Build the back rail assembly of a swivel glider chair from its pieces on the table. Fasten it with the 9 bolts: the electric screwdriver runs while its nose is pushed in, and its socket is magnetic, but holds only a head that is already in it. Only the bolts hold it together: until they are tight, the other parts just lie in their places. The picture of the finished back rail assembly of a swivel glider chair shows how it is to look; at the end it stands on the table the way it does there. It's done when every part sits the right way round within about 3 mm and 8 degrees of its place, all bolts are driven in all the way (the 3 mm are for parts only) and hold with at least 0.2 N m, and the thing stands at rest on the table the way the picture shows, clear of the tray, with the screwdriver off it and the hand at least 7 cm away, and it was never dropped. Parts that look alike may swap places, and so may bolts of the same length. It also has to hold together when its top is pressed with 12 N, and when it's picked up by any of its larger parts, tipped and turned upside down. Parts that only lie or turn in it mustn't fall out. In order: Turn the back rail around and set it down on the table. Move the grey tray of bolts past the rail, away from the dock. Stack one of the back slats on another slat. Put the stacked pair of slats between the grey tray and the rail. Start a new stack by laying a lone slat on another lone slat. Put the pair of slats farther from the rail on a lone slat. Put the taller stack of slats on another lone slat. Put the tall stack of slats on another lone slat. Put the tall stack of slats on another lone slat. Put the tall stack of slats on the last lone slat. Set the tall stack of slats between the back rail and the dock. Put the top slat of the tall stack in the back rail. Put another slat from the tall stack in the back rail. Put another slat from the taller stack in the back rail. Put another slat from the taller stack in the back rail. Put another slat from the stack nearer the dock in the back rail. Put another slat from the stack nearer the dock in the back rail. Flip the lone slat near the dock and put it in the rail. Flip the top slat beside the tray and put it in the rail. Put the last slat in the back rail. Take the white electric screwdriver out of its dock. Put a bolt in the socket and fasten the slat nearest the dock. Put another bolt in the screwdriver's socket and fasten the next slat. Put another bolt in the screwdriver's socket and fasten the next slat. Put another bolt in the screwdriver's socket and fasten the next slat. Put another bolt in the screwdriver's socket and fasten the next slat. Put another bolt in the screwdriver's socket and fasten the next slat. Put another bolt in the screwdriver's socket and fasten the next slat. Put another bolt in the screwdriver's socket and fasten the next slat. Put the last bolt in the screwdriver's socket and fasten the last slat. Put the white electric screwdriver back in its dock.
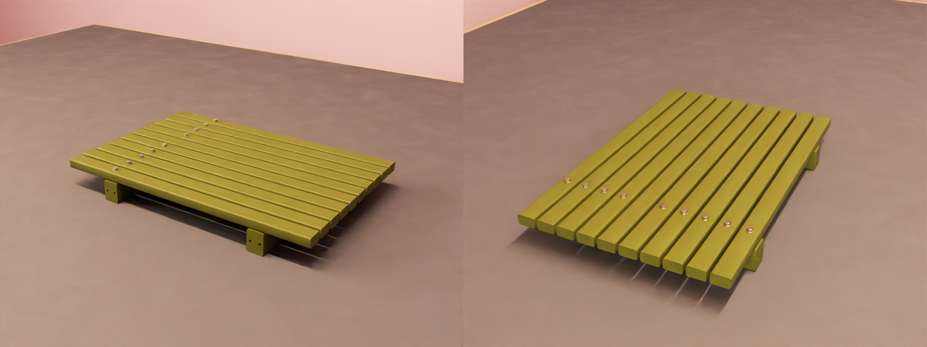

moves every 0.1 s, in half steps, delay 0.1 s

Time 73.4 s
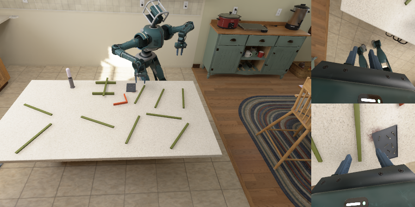C539 R478761646501600501400501506072e415697690 L573717719501600500402501478034e603664787

R597480465498512498500
R595482463498512498490e581484448
R591484464500512500500
R591482464500512500489
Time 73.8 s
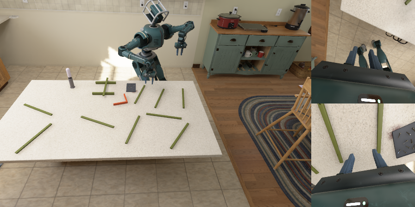C539 R499757638502600501401502516053e432695677 L573717719501600500402501478034e603662787

R593482465498512500500e593488466
R593482465498510500491 Le498506502
R595482465498510498500e599488480
R588482468500510500500
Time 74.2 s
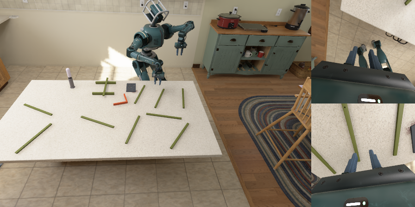C539 R520754631502600501403502524036e453693669 L573718720501600500402501478034e603662787

R565482476498508500500
R539492486498506500500
R517496493
R504500499
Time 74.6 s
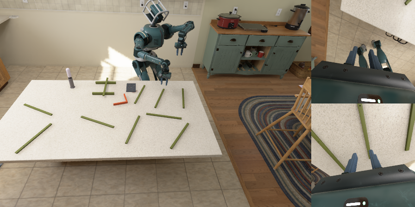C539 R532750626502600500405502530036e470691667 L573717719501600500402501478034e603662787

hold
hold
hold
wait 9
R498504498500500500503
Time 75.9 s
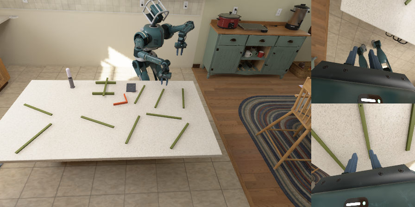C539 R532750626502600500404502530036e470691667 L573717719501600500402501478034e603662787

R493516493
R488534488500500500506
R481554481
R476570474
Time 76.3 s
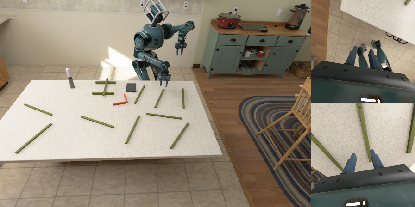C539 R531756624502600500404502530042e470693667 L573717719501600500402501478034e603662787

R474576471
R476578474500500498490
R481574479
R488564486500500500500
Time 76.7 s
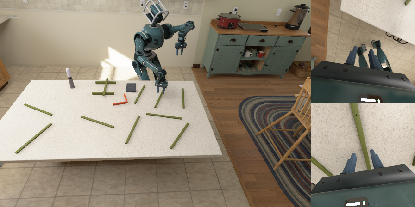C539 R525773618503600500405502530037e471701667 L573717719501600500402501478034e603662787

R493552495
R496536499e510510502
R500522500
R502508500
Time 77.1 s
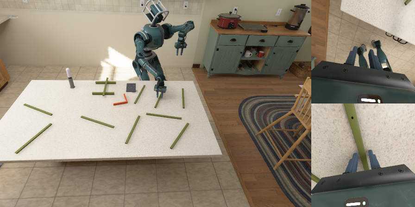C539 R524783617502600501405502530032e474706668 L573717719501600500402501478034e603662787

hold
hold
R498500500500500500468
hold
R500500500
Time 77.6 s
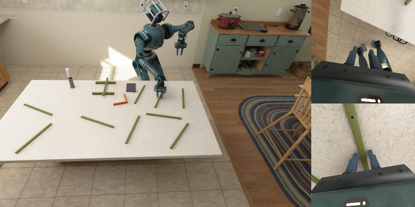C539 R524784617503600500404502530032e474706668 L573717719501600500402501478034e603662787

hold
hold
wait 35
R500494500
R500484500
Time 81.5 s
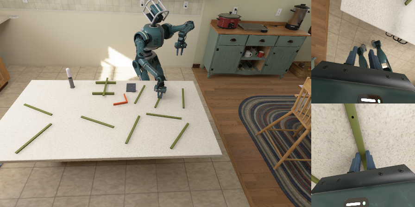C539 R524784617503600500404502530017e474706668 L573717719501600500402501478034e603662787

R496466501
R489446504
R471442514
R447452526
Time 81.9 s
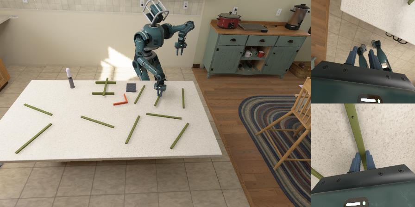C539 R523778617503600500404502529017e470703668 L573717719501600500402501478034e603662787

R428462533500498500500
R417464535
R415466539502498500500
R414470541
